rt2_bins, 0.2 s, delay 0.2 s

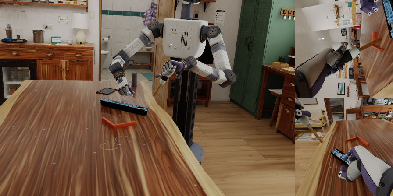R 645 -72 83, -17 60 -78, 94 33 5, 7, tips 17 30 106, 18 61 108, 6 43 73, -10 40 66, -21 39 59. L 690 156 237, 87 26 -42, -42 84 -36, 0, tips 66 -96 78, 21 -32 80, 6 -26 64, -12 -25 56, -27 -27 51. Base. Camera 2164 761 574, -86 -42 -28, -45 89 5

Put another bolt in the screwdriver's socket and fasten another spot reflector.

0 111 98 130 116 120 177 255 128 128 129 128 131 129 128 128 128 128 128 128 128 128 128 120 118 139 123 129 131 255 128 128 128 128 128 128 128 128 128 128 128 128 128 128 128 128 128 128
